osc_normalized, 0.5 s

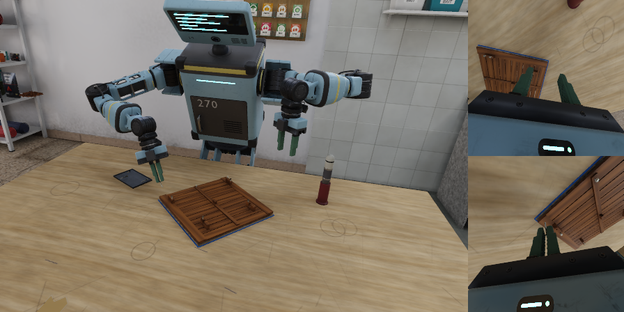R 468 -120 81, 22 37 -90, -41 88 26, 6. L 401 339 245, 1 0 -100, 65 76 0, 50. Base. Camera 1386 384 646, -89 -21 -41, -25 97 4

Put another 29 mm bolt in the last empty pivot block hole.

[0.123, 0.240, 0.045, -0.142, -0.443, 0.190, 1.00, 0.000, 0.000, 0.000, 0.000, 0.000, 0.000, 0.09, 0.000, 0.000, 0.000]
